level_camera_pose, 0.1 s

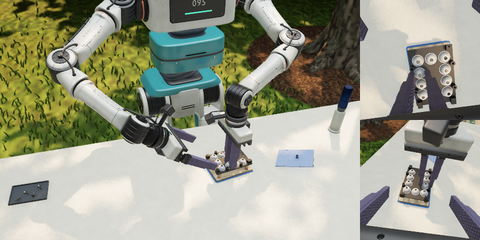R 66 707 782, 71 61 34, 43 1 -90, 128. L 166 778 809, 0 100 0, -38 0 93, 21. Base. Camera 831, 0 60 80, 100 0 0
R517677445571561534543501410128 L542694452500600500462500593021 B500500500

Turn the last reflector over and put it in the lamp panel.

L541695452500600500462500593018
